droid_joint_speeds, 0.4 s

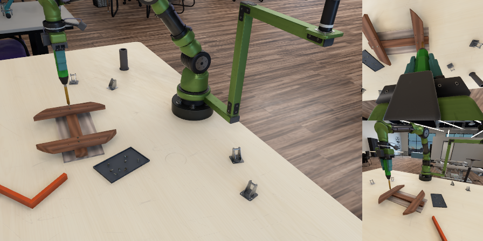R joints -1 30 -31 76 -12 92 -57, 451 -159 211, 0 -1 -100, 0 -100 1, 33. Camera 602 977 674, -42 -74 -54, -88 47 3

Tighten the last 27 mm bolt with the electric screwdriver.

[0.01, 0.01, 0.00, 0.00, 0.01, -0.01, 0.00, 0.99]
